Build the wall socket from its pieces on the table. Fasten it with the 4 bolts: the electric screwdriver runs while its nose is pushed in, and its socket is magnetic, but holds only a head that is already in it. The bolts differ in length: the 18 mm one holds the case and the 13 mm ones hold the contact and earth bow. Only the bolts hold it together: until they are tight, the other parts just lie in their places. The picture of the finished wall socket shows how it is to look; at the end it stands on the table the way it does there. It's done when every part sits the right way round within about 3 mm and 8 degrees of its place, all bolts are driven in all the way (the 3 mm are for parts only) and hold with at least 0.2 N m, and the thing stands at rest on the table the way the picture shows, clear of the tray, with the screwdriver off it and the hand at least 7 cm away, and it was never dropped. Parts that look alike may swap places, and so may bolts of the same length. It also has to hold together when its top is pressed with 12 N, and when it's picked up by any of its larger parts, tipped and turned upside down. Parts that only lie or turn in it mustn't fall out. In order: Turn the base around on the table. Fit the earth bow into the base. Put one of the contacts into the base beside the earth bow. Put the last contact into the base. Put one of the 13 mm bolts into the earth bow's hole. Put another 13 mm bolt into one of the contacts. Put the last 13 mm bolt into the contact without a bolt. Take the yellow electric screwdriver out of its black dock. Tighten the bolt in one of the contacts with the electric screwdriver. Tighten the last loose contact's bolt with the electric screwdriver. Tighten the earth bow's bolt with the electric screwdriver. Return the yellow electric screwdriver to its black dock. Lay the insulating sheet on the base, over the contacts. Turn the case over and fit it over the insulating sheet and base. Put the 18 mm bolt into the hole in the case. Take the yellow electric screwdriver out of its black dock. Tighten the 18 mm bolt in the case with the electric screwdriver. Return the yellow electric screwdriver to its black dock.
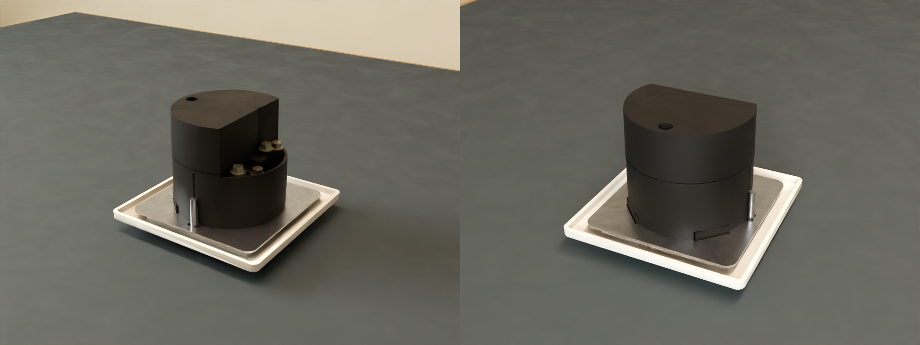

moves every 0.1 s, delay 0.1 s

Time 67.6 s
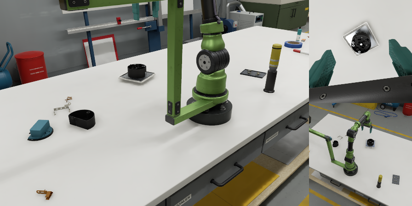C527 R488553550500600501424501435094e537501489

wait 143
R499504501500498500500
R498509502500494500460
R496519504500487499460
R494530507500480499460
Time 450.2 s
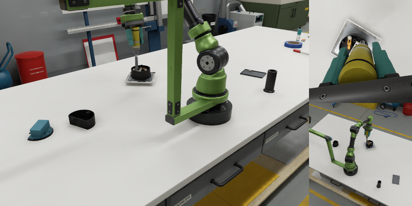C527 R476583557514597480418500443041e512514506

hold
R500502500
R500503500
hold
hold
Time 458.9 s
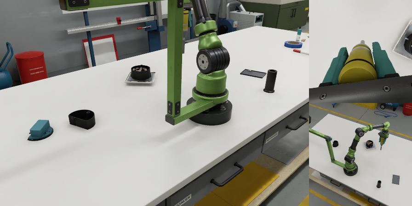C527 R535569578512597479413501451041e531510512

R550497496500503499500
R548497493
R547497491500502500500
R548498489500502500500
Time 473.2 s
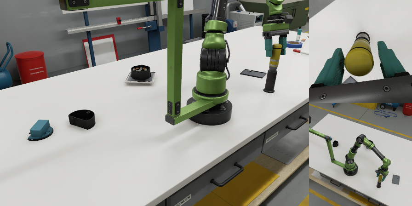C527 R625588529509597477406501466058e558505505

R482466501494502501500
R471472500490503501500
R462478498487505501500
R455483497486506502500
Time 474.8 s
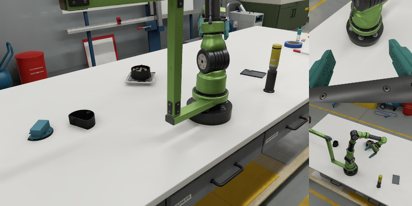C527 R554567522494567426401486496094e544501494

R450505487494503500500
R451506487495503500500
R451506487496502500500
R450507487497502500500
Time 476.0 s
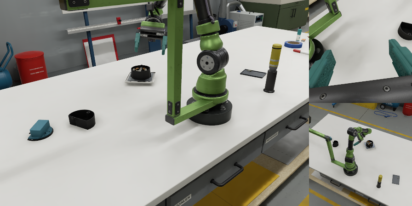C527 R489576503491556417401490505094e528503493

R453512481502501499500
R454513480502501499500
R454513480503501499500
R455513481503501499500
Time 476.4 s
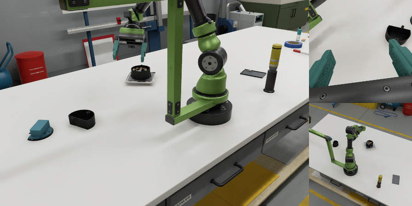C527 R469581494492557419400492505094e518506492

R455513480503501499500
R455514479504501499500
R456515478504500499500
R456516478504500499500
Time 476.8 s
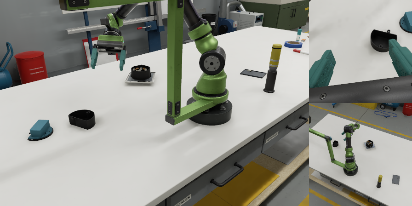C527 R450587485493561421400494505094e507511489

R456517478505500499500e472519486
R456517477505500499500
R456518476505501499500
R457520476505501499500
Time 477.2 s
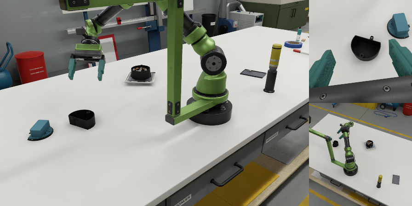C527 R431593475495566425400497503094e495520484

R458521477505500499500
R459522477505500499500
R460525477506500499500
R464526479506500500500
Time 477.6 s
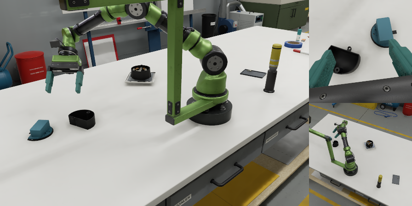C527 R414602464498571430400499503094e484533480

R468525482505500500500
R475520487503501500500
R484515492502501500500
R491509497
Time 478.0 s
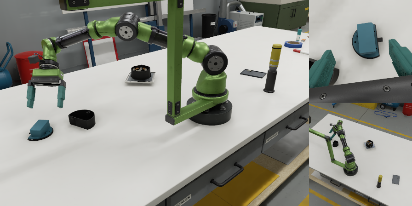C527 R400611456499576435400501502094e475549477

R496504499
hold
hold
hold
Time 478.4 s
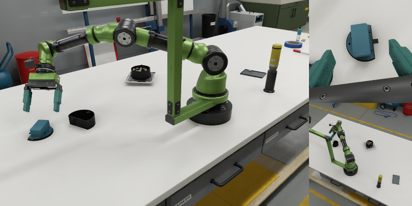C527 R398614455499577436400500502094e474552477

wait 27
R500500500500500500468
R500502498
R500504495500501500500
R500509491500502500500
R500514487500502500500
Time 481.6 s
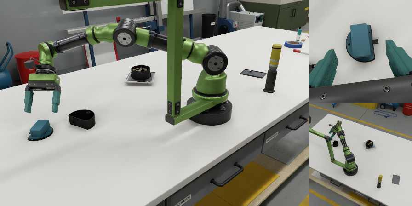C527 R398615454498577436400500503077e474552476

R500517485500502500500
R499517485500502500500
R500515487
R500512490
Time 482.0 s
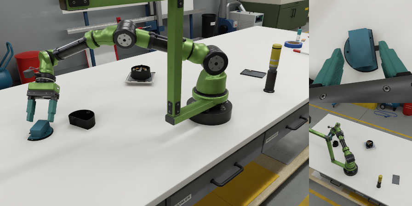C527 R398621448496577436400500506062e473553473

R499508493
R499504495
hold
hold
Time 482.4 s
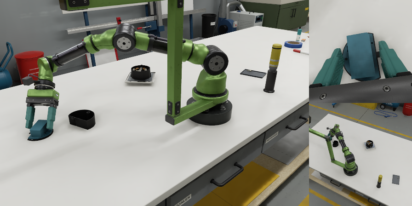C527 R398625444496577436400500506062e473555471

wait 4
R500501500
hold
hold
hold
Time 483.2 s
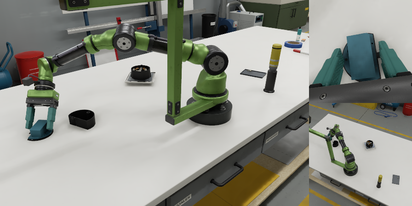C527 R398625444496577436400500506062e473555471

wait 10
R500500500500500500460
R500500500500500500460
R500500500500500500460
hold
R500500500500500500460
R500500500500500500460
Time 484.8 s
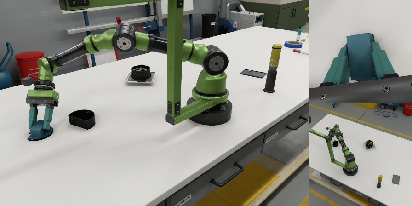C527 R398625444496577436400500506036e473555471

R500500500
R500498502
R500495505
R501490508
R501487510
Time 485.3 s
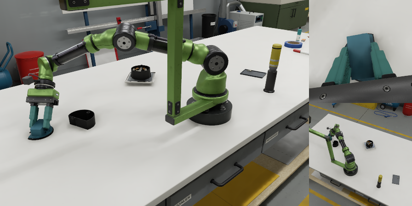C527 R398624445496577436400500506036e473555472

R500488509
R500493506
hold
R500498501
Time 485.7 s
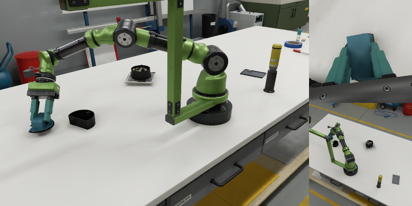C527 R398620449496577436400500506036e474552473

R500499500
hold
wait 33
R500499500
R500496500
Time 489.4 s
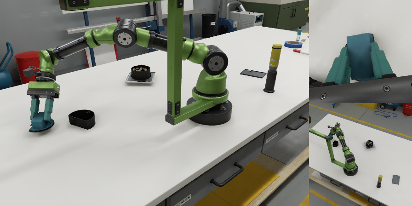C527 R398619449496577436400500506036e474552473

R501492501
R502487504500499500500
R505484510501497500500
R508483519502494501500
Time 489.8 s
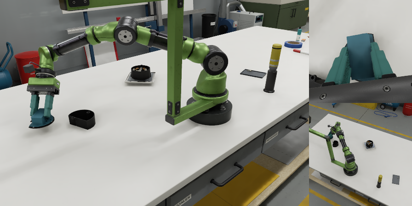C527 R399615450497577436400500505036e474550474

R512483527503492501500
R517485536504489501500
R520488540504487501500
R522491541504486501500
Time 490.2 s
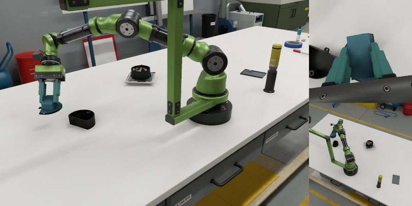C527 R405608463504580440400498491036e476546478

R522492541504486501500
R523493542503486501500
R523493542503485500500
R524494541503485500500
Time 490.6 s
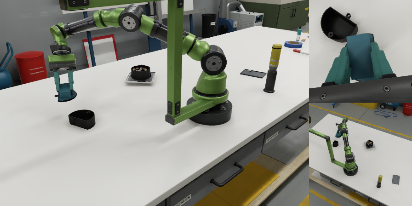C527 R415605481514583446404497471036e478542486

R525495540503486500500
R526496541502485500500
R527496542502484500500
R529496542502485499500
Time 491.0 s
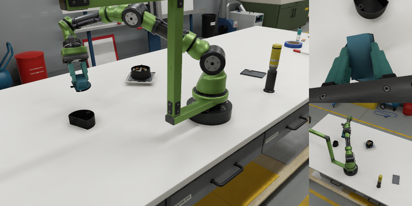C527 R425603499525585454413498450036e481540494

R530496541502485499500
R530497542501484499500
R530498542501484498500
R530498541501484498500
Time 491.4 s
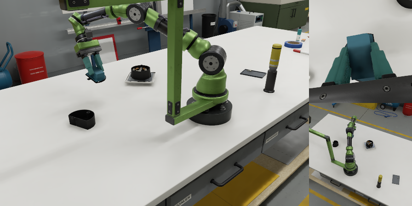C527 R438601517535586462427500432036e484538501

R530498540500484498500
R531498539500484498500
R532499539499484497500
R532500538499485497500
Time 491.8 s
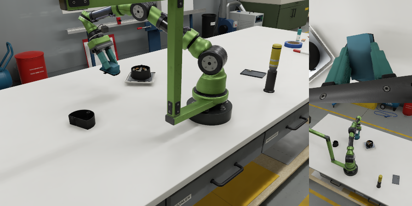C527 R452601535546585472445502416036e488537507

R531502537499485497500
R532502537499484497500
R533502537499484496500
R532502535498485496500
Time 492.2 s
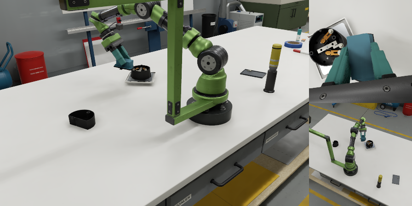C527 R466601551555582482466502406036e491537512

R530504533498486496500
R528505530499488496500
R523506524499490496500
R515504517499493498500
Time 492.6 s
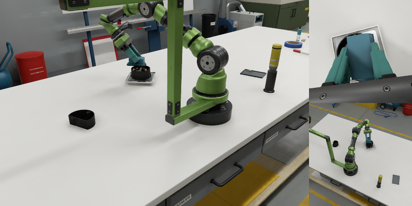C527 R479603565562578492485501401036e494536516

R508503509499496499500
hold
hold
hold
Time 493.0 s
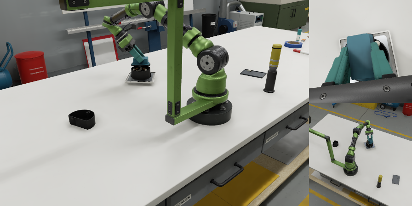C527 R482604568564577494491500400036e495537518

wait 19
R500501501
R500502501
R499503500500499500500
R499504500
